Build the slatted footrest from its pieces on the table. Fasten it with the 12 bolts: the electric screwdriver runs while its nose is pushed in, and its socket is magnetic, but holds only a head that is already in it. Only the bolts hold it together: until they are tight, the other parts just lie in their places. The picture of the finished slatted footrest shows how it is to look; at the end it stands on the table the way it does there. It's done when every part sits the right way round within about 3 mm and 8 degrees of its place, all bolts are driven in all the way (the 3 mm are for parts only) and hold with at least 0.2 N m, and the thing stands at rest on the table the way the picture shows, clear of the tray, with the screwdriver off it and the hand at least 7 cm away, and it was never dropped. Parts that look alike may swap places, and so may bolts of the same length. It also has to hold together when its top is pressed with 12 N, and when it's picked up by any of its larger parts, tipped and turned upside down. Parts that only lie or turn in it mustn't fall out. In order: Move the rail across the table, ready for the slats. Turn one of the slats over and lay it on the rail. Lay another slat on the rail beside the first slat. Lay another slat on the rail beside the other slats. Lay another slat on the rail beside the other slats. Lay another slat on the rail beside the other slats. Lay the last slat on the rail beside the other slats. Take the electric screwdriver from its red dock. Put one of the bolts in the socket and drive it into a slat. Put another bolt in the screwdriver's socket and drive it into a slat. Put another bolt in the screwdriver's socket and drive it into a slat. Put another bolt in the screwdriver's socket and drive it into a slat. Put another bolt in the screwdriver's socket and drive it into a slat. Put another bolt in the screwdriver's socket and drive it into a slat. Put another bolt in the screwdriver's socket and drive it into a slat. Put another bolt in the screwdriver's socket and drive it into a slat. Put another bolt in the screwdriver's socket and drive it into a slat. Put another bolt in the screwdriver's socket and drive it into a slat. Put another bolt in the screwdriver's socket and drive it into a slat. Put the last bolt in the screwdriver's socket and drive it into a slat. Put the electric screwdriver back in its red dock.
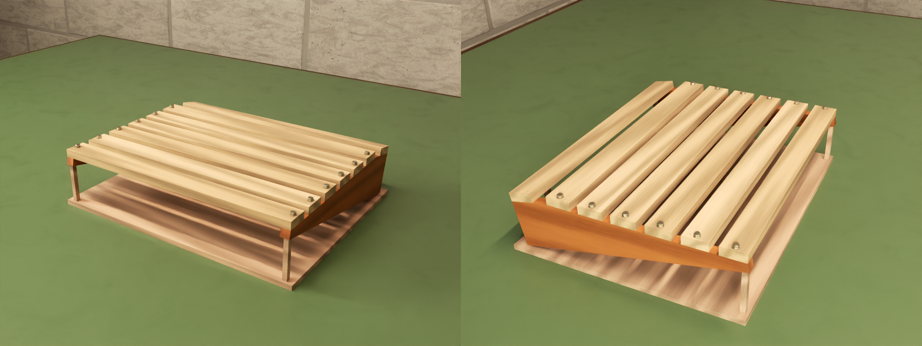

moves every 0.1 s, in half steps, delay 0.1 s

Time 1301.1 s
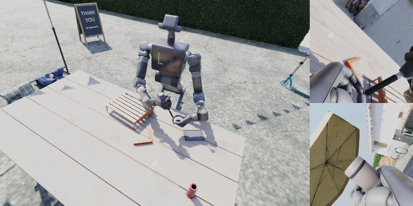C541 R536661452586450504500492400000t536563603i520535571m505534571r491529567l479528566e474700548 L539709452413514547544482588000t518459606i519447608m506455563r490457556l478458551e606716527

L493486502i503514490
L493486502m500500499
L493486502
hold
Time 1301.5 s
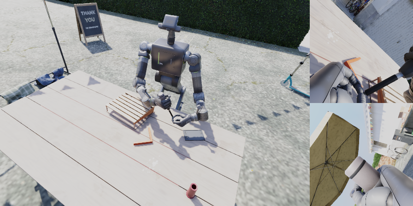C541 R536660452587450504500492400000t536563603i520535571m505534571r491529568l479528566e473700548 L538708452413514547544481588000t518459606i519447608m506455563r490457556l478458551e606715526

hold
L495492503
hold
L495490503
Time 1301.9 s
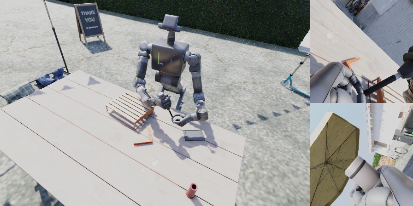C541 R536660452587451504500492400000t536563603i520535571m505534571r491529567l479528566e473700548 L538708452413514547544481588000t518459606i519447608m506455563r490457556l478458551e606715526

Rl499510481
L496488501
hold
hold
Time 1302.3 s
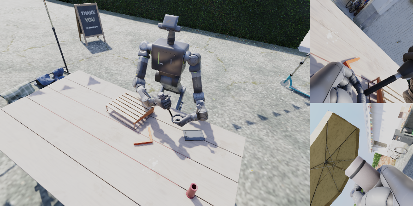C541 R536660452587451504500492400000t536563603i520535571m505534571r491529567l479528566e473700548 L538708452413514547544481588000t518459606i519447607m506455563r490457556l478458551e605715526

hold
Ri501510484
Rl500511481
hold
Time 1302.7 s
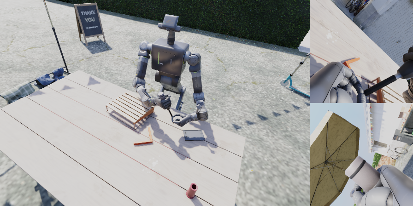C541 R536660452587451504500491400000t536563603i520535571m505534571r491529567l479528566e473700548 L538707451413514547544481588000t518459606i519447607m506455563r490457556l478458551e605715526

Le524492496
Rm500509487 Li503514491
L497492503
hold
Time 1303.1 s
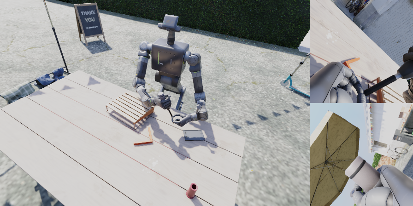C541 R536660452587451504500491400000t536563603i519535571m505534571r491529567l479528566e473700548 L538707451413514547544481588000t517459606i519447607m506455563r490457556l478458551e609714526

hold
hold
hold
hold
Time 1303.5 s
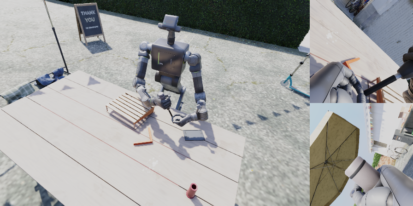C541 R536660452587451504500492400000t536563603i519535571m506534571r491529567l479528566e473700548 L538707452413514547544481588000t517459606i519447608m507455563r490457556l478458551e609714526

hold
hold
Rl499510480 L497492503
L499496504
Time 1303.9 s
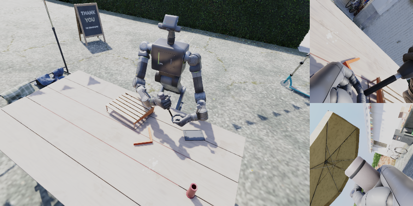C541 R536660452587451504500492400000t536563603i519535571m506534571r491529567l479528566e473700548 L538707452413514547544481588000t517459606i519447608m507455563r490457556l478458551e609714526

L503500503
Ri502511484 L503502503
L503500503t502492495i502507496
Rl500511480 L501498502t499500500i500501500
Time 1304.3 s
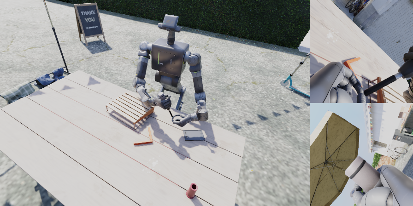C541 R536661452587451504500492400000t536563603i520535571m506534571r491529567l479528566e474700548 L539709452413514547544482588000t517459606i519447608m507455563r490457556l478458551e609715526

Lt500501500i500499500
Lt499502500i499498500
Lt500503500i499497500
Lt500504500i499496500
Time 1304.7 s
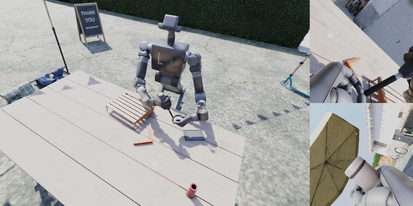C541 R536661452587450504500492400000t536563603i520535571m506534571r491529567l479528566e474700548 L539709452413514547544482588000t517460606i519446607m506455563r490457556l478458551e609715526

Lt500506500i498492500m500501504r500500503l501502502
Li499492500m500501506r500501504l500501503
Lr500502507l501502506
Li500499500m500500506
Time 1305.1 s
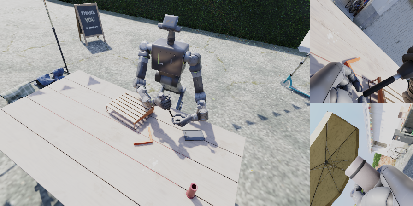C541 R536661452586450504500492400000t536563603i520535571m505534571r491529567l479528566e474701548 L539708452413514547544482588004t517466606i518438607m506456567r490458559l478460553e609715526

Ri502511485 Li500501500m500500506r500499503l500500503
L504498501r500500502l500500502
L511498497r500500502l500500502
Re495496497 L521498491
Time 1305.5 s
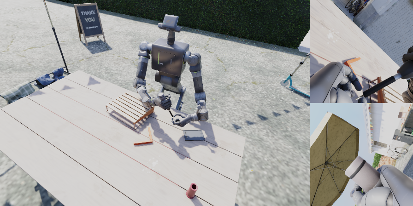C541 R536661452586449504500492400000t536563603i520535571m505534571r491529567l479528566e474701548 L539708452413514547544482588005t517467606i518438607m507456573r490458563l478460558e609714526

R494496507e482494500 L521498491498502500500m500500501
R484496515500498502500e464494503 L516500494496502499500r500501501
R465496526499496506500 L495500503493504496500
R443496537498496508500 L467498518491504496500
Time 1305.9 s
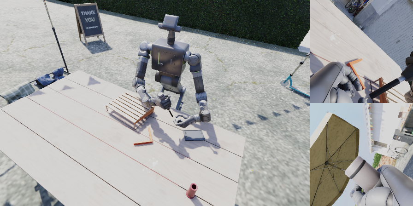C541 R535661453586449504500492400000t536563603i520535572m505534571r491529567l479528566e471700548 L543709449413515547545483588005t517467606i518438607m507456574r490459565l479460559e610713524

R426496547498494510500e435510535 L436494531487506495500
R412496556497492512500 L418494541483508494500
R404498561495492513500 L404494546482510491500
R402500562495492513500 L399494549482508491500
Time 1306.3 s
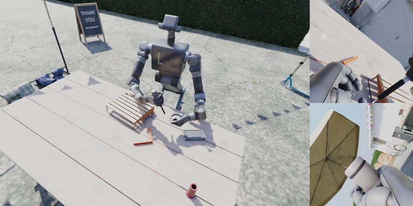C541 R519661463589455508505491401000t536563603i520535571m505534571r491529567l479528566e453702558 L530709455417524550549489587005t517467607i518438607m507456574r490460566l479460559e605715526

R404504562495490511500e444504552 L399494551482508491500
R402502562497490512500e463510550 L399494551481508493500
R402502560497490514500 L396494552481508493500
R402500560495492513500 L396494552483508494500
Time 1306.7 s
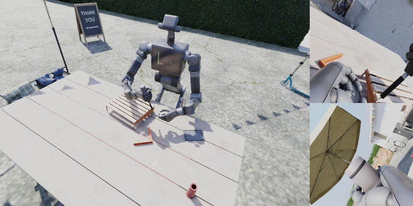C541 R503663473591462514511490401000t536563603i520535571m505534571r491529567l479528566e445703566 L513708464421533551553496585005t517467607i518438607m507456574r490460566l479460559e599717526

R402500562495492513500 L396494552482508491500
R404498562495490513500i502510484 L399492549482508491500e461496482
R404496561497490514500e459484539 L401494547481508493500e467492475
R405496559497490512500 L408496547483508494500e473486468
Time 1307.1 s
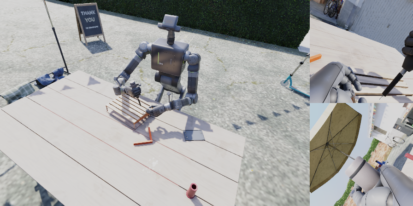C541 R481664487594471520518489402000t536563603i520535571m505534571r491529567l479528566e433700578 L489708475426545550558504581005t517467607i518438607m507456574r490460566l479460559e589717524

R406498561495490511500 L407496551483510494500e470482464
R406496561495490511500 L407494551482508491500e471474451
R406496563495492513500 L403494550482508491500e465468444
R408496563495492513500e468474527 L401496547481508493500e457460440
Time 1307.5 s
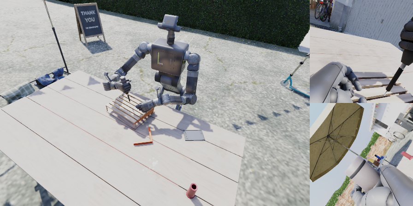C541 R463664499594478526524489404000t536563603i520535571m506534571r491529567l479528566e425695585 L470708485432555549564511576005t517467607i518438607m507456574r490460566l479460559e582712515

R408496562495492513500e482484516 L400498547483508494500e440462452
R409498558497490512500 L400496545481508493500
R421504550497492512500 L407494541483508494500
R438512540496492509500 L420494538485506494500
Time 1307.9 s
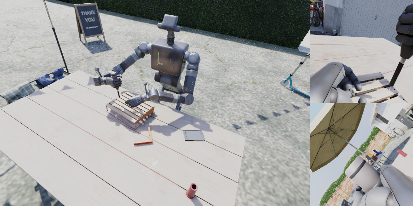C541 R444665511594486531530490405000t536563603i520535571m506534571r491529567l479528566e421691589 L450708494438564545569517570005t517467607i518438607m507456574r490460566l479460559e568706509

R462520528 L440496532489504495500
R482524514 L461496523491504496500
R495522505499498504500 L478496513
R500518500
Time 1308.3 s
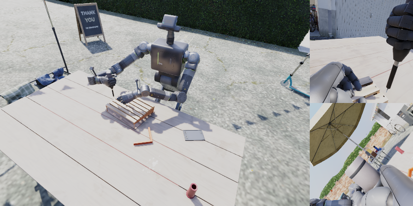C541 R436670516594489534532489406000t536563603i520535571m506534571r491529567l479528566e420690589 L438708499442570543572519566005t517467607i518438607m507456574r490460566l479460559e558703510

R502508500
Rl499510481
hold
hold
Ri501510484
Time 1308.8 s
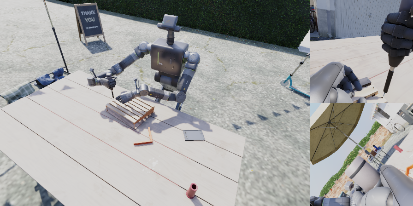C541 R436672516593489534533490406000t536563603i520535571m505534571r491529567l479528566e420690589 L437707499442570542572519566005t517467607i518438607m507456574r490460566l479460559e558703510

hold
R504496501l500511481
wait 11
Rr498514485
Ri502510485
hold
hold
hold
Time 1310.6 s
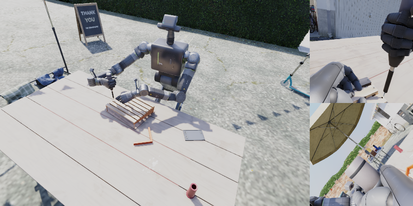C541 R436672516593489534533490406000t536563603i520535571m505534571r491529567l479528566e421691589 L437707499442570543572519566005t517467607i518438607m507456574r490460566l479460559e558703510

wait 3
R504498499
R505500497
R505502497
R504502499
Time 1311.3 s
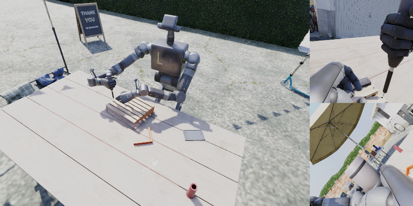C541 R436672516593489534533490406000t536563603i520535571m505534571r491529567l479528566e421691588 L437707499442570543572519566005t517467607i518438607m507456574r490460566l479460559e558703510

hold
R504498501r499514485
hold
hold
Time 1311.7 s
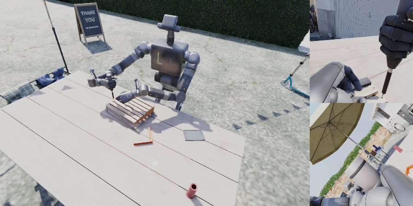C541 R436673515593489534533490406000t536563603i520535571m505534571r491529567l479528566e421691588 L437707499442570543572519566005t517467607i518438607m507456574r490460566l479460559e558703510

Rl499510481
hold
R502500500
R501504502
R502504500i502510484
R504502501r498513484
hold
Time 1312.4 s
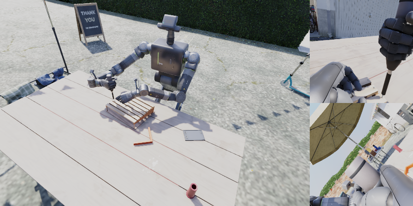C541 R436674515593489534533490406000t536563603i520535571m505534571r491529567l479528566e421691588 L437707499442570543572519566005t517467607i518438607m507456574r490460566l479460559e558703510

hold
Rl500511481
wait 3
R504498501
R504502501
R504504501
R501506502
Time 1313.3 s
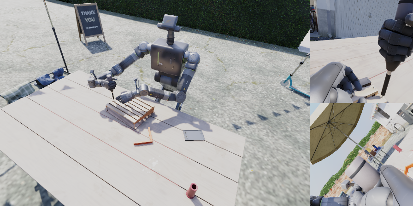C541 R436675515593489534533490406000t536563603i520535571m505534571r491529567l479528566e422691588 L437707499442570543572519566005t517467607i518438607m507456574r490460566l479460559e558703510

R503504503
R506506501
R506508501
R504504501
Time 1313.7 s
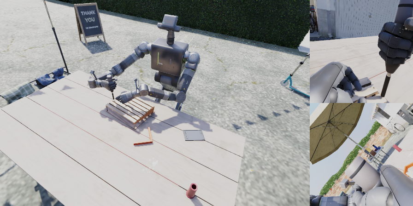C541 R437677515593490534533489406000t536563603i520535571m506534571r491529567l479528566e422692588 L438707500442570542572519566005t517467607i518438607m507456574r490460566l479460559e558703510

hold
hold
R502502500
hold
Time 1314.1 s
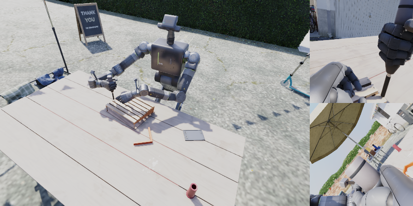C541 R437677516594491534533489406000t536563603i520535571m506534571r491529567l479528566e422692588 L438707499442570543572519566005t517467607i518438607m507456574r490460566l479460559e558703510

hold
R502502500
hold
Ri501510485
